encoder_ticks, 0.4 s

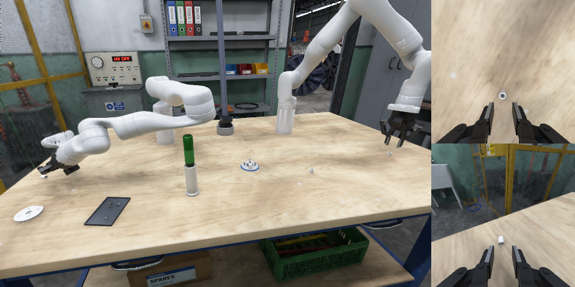R joints 23 91 79 105 -38 40 -69, 357 -710 59, -44 -75 -49, -87 50 0, 30. L joints -20 42 32 100 -29 47 126, 422 637 68, 0 0 -100, -87 -50 0, 30. Camera 1072 -216 415, -91 13 -40, 16 99 -2
2311,3080,2946,3244,1614,2503,1263,30,1822,2528,2414,3185,1713,2578,3482,30

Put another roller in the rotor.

2311,3079,2946,3244,1614,2503,1263,29,1811,2554,2394,3192,1697,2544,3492,30
